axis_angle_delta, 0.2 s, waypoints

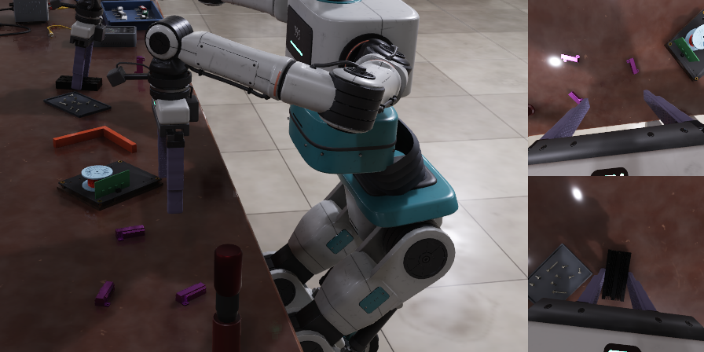R 588 -531 17, 17 -5 -98, -29 -96 0, 50. L 450 360 123, 1 0 -100, 1 -100 0, 128. Base. Camera 589 1675 758, -20 -88 -42, -98 21 4

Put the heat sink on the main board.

right position: 0.0 0.0 0.3; rotation: -0.66 -0.70 -0.25 0.2; gripper: 3.8
left position: 0.0 0.0 0.0
